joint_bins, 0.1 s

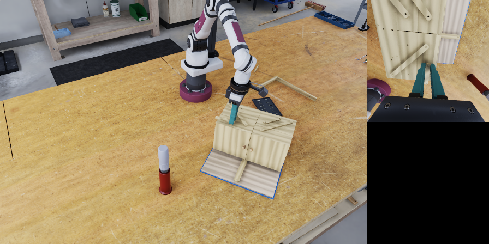R joints 13 30 90 -22 72 114, 417 -102 179, -3 -2 -100, 55 -83 0, 12. Camera 1007 -669 880, -64 38 -67, 50 86 1

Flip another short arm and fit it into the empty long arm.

129 128 129 130 125 128 29
